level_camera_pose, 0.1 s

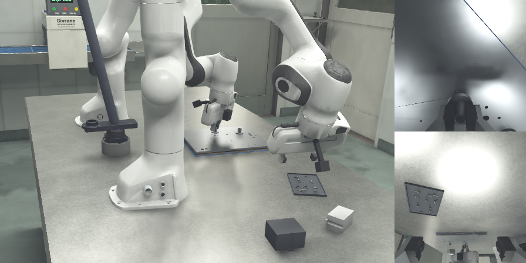R 282 439 1107, -13 91 40, -96 -1 -28, 80. L 86 542 1658, -13 99 8, 49 0 87, 12. Camera 591, 1 32 95, 100 -3 0
R571610527487591540404499472080 L522635664487599508549500587012

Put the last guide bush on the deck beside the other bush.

R567611515489592537404499473080 L522636664487599507549500587000
